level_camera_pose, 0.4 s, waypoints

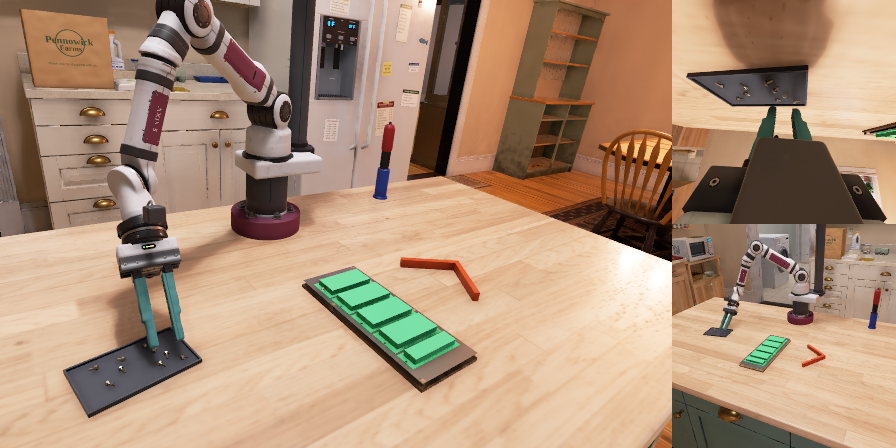R -203 392 473, 39 70 -60, 84 0 54, 22. Camera 431, 4 39 92, 100 -9 0
R449598368539570440584500554022

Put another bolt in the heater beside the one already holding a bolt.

R449600369538570440585500553010
